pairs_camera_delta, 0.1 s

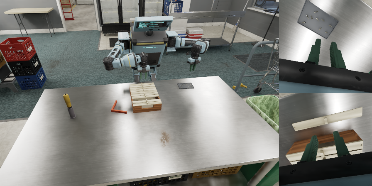R 37 -148 1555, 0 81 58, 99 -8 11, 35. L 498 -220 1534, 0 80 60, 92 -23 31, 22. Base. Camera 1681, 0 -80 -60

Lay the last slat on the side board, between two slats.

R: position x=-1 y=+10 z=+15 rotation rx=+0.3 ry=-0.1 rz=+0.1 | L: position x=+0 y=+0 z=+0 rotation rx=+0.1 ry=+0.1 rz=-0.1 | base forward=+0 left=+0 turn_left=+0.0
